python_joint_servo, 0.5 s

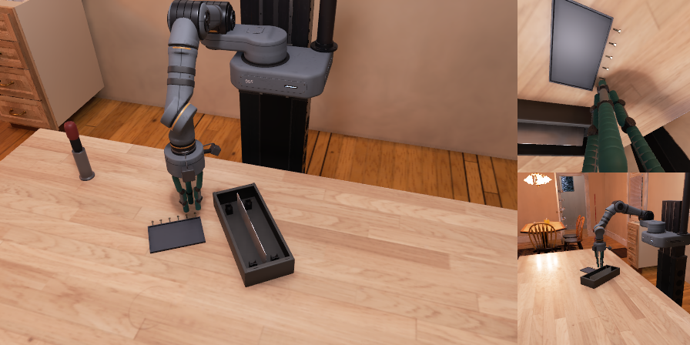R joints 87 -95 63 81 -11 42 -3, 504 -99 38, 0 0 -100, 0 -100 0, 23. Torso joints 785. Base. Camera 1294 323 886, -74 -21 -64, -27 96 -1
arm.servo_j([1.515, -1.650, 1.100, 1.412, -0.195, 0.729, -0.048])
arm.gripper.move(0.023)
torso.move(0.785)
base.move(0.000, 0.000, 0.000)

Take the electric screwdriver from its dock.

arm.servo_j([1.567, -1.500, 0.879, 1.495, -0.245, 0.899, -0.296])
arm.gripper.move(0.064)
